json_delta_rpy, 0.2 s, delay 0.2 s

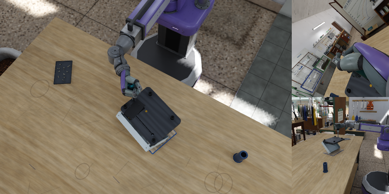R 671 230 340, -8 100 2, 100 8 -2, 0, tips 37 65 101, 19 32 74, 6 29 74, -8 25 71, -22 30 72. Base. Camera 1023 477 1300, -33 -22 -92, -53 85 -2

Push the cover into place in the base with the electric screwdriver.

{"arm": {"position": {"x": 0.0, "y": 2.2, "z": -0.1}}}
